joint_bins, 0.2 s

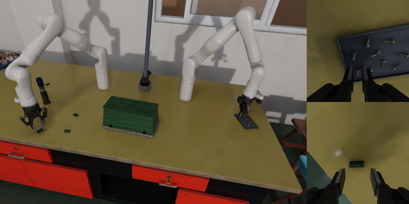R joints -17 51 -4 73 3 56 73, 628 -482 64, 0 0 -100, -86 50 0, 45. L joints -63 37 8 114 -10 30 -20, 208 713 40, 1 0 -100, 99 15 1, 13. Camera 1310 262 809, -81 -11 -58, -17 98 5

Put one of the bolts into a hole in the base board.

128 128 128 128 128 128 128 135 127 130 127 129 129 125 131 40
